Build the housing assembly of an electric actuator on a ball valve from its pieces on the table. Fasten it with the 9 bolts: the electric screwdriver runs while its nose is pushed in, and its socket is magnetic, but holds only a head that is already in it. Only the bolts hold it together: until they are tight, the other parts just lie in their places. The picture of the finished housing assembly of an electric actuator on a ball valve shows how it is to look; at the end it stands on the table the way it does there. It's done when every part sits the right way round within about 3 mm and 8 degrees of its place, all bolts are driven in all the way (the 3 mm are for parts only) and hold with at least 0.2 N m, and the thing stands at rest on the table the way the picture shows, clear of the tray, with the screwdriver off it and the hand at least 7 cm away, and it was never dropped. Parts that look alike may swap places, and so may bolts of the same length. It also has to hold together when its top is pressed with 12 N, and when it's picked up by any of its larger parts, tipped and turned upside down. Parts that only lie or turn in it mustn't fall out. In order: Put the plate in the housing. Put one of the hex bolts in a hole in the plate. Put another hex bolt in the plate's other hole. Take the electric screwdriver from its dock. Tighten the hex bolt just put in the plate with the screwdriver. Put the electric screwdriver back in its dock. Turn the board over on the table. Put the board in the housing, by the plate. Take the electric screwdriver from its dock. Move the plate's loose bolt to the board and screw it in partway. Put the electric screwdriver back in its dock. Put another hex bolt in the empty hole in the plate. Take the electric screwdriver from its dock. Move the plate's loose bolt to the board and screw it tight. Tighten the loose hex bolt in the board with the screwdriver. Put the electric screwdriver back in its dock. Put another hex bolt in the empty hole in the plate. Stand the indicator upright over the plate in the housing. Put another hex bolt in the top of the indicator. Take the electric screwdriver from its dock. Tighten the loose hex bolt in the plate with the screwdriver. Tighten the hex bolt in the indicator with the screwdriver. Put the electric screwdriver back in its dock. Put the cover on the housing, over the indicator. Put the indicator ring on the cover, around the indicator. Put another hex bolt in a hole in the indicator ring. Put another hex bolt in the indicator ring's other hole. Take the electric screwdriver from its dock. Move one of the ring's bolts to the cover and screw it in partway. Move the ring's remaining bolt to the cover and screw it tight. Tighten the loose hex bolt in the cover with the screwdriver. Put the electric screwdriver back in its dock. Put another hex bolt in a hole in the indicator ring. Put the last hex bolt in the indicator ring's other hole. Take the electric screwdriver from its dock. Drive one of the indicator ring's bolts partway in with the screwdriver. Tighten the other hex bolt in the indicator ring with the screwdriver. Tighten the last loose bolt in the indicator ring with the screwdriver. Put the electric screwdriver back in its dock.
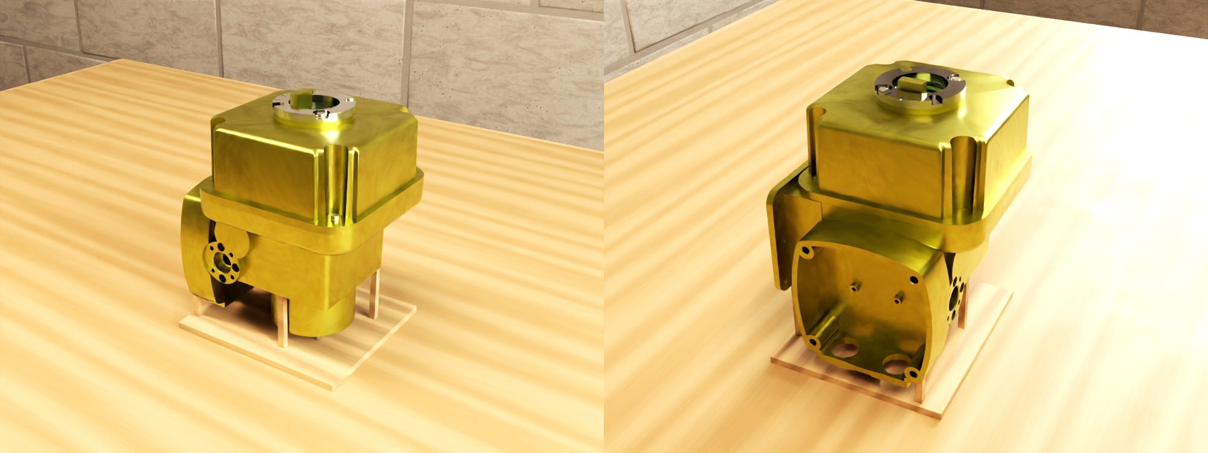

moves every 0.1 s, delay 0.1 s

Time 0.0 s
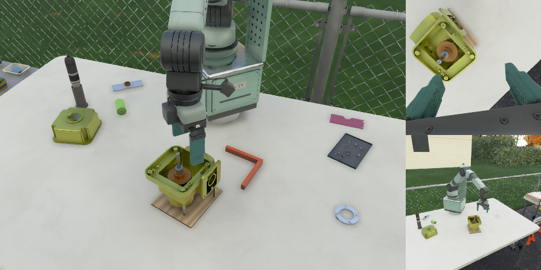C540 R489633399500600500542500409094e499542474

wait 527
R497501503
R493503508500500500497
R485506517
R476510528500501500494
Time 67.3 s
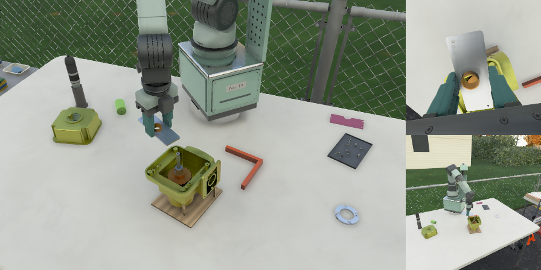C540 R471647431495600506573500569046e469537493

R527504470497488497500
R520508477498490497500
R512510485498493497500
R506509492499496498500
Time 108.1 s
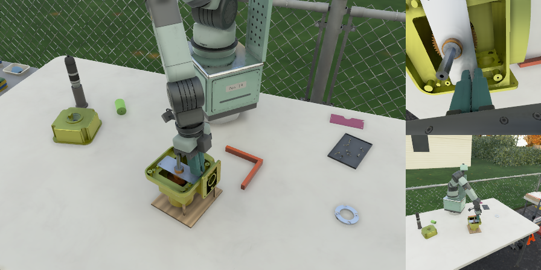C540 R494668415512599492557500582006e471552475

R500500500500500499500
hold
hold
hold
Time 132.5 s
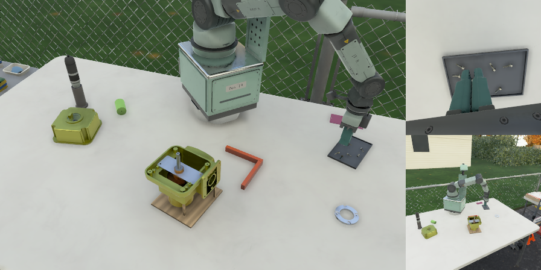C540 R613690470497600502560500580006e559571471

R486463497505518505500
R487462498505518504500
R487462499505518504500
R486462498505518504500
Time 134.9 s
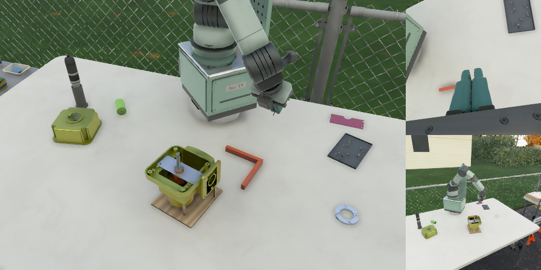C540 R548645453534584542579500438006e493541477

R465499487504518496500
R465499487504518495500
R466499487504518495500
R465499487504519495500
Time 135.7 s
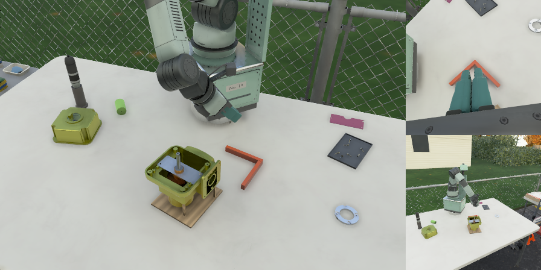C540 R519644443564573525537500407006e469544484

R464500483502519494500
R463499483501519494500
R463499485500518494500
R462499485500518494500
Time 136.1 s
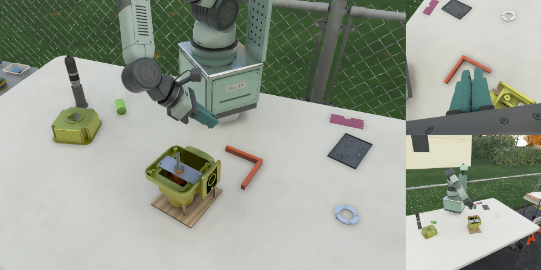C540 R504644436574566508511501401006e458548489

R462499485500518494500
R462499484499519494500
R464501485499518494500e476513516
R467507486499518494500
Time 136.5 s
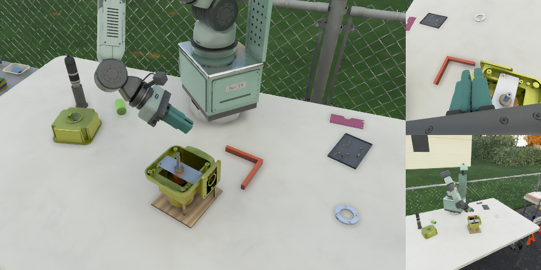C540 R488644430579560487484500401006e449551495

R471514488498519494500
R477521490497519494500
R484527491497517495500
R487530493498516496500
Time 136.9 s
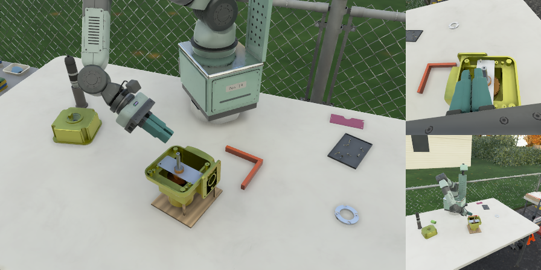C540 R476649425578552465459500409006e439559501

R490527495498513497500
R493521497498508498500
R497516498499504499500
R499510499
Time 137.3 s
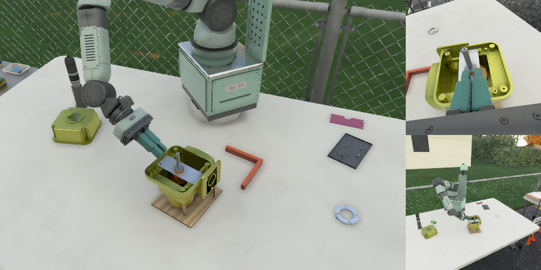C540 R472660423573547450443500418006e431570504

R500505500
hold
hold
hold
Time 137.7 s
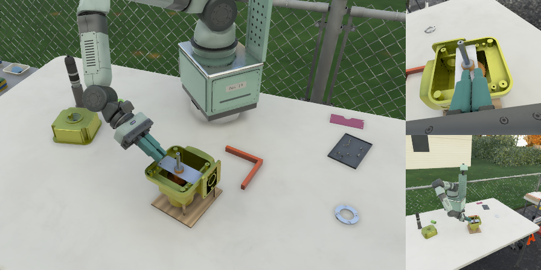C540 R471663422572547449442500418006e430572504

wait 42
R500501500
R500504500
R500505500
hold
R501502500
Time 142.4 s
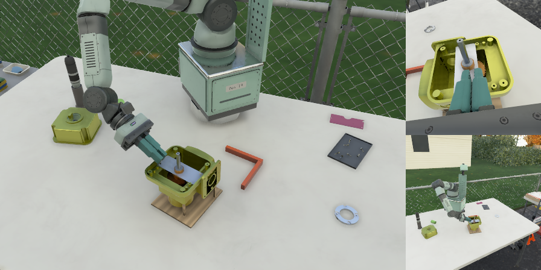C540 R471664422572547449442500418006e430573504

hold
hold
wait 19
R499501500
R499502501
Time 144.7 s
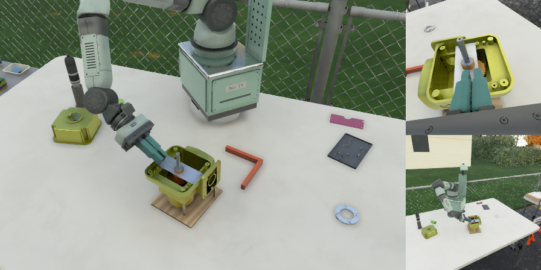C540 R472664422572547449442500418006e430573503

hold
R500501500
hold
hold
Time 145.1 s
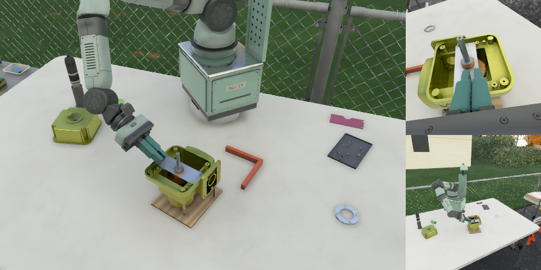C540 R472665423572546449442500418006e430574503

hold
R500501500
hold
R501500499
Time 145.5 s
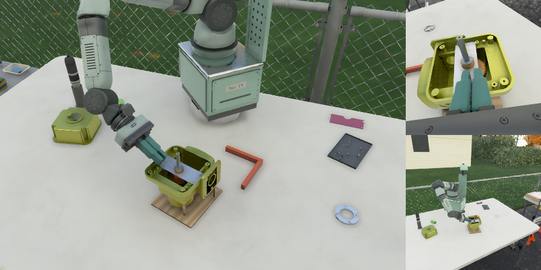C540 R472665423572547449442500418006e430574503

hold
R501501500
R500501500499499498500
R500501501497499496500
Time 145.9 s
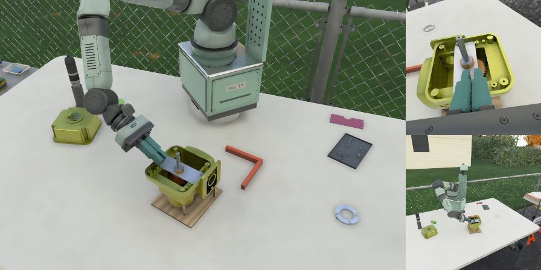C540 R472665422572547449442500418006e430574503

R500501501497500495500
R500501501497501495500
R500500501497500495500
R500500500497500496500
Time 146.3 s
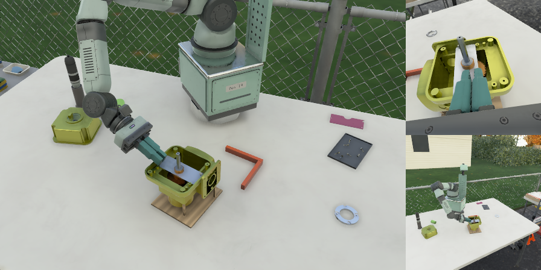C540 R471665423575540447442500418006e427578505

R500500500499500497500
hold
hold
hold
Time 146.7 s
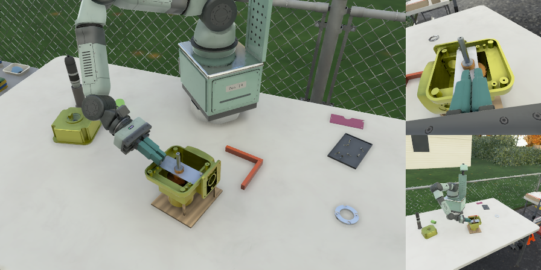C540 R471665423577536446442501418006e426581506

hold
hold
Re505495493
hold
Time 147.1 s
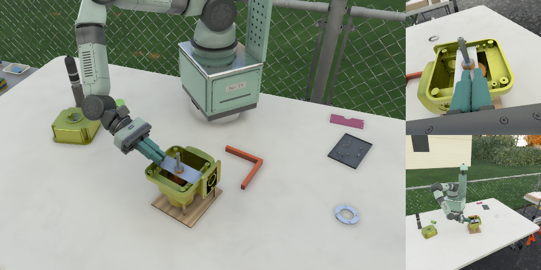C540 R471665423577536446442501418006e426581506

hold
hold
hold
hold
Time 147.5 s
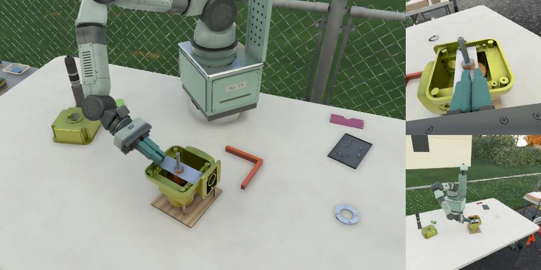C540 R471665423577536446442501418006e427579504

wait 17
R500499500500500500515
R500499500500500500504
R500500500
hold
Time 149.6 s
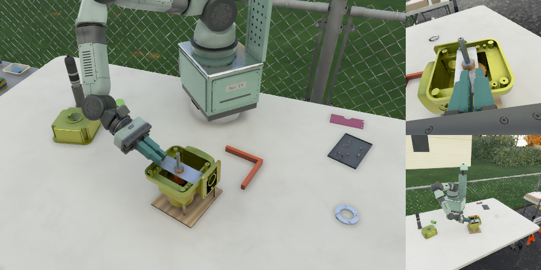C540 R471665423577536446442501418013e427579504

hold
hold
hold
hold
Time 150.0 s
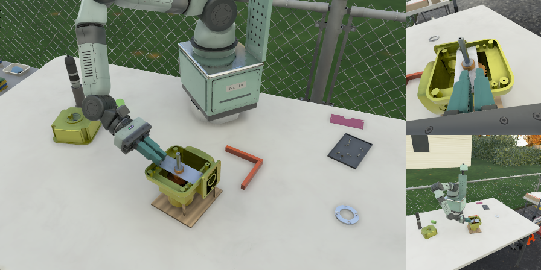C540 R471665423577536446442501418010e427579504

hold
hold
hold
hold
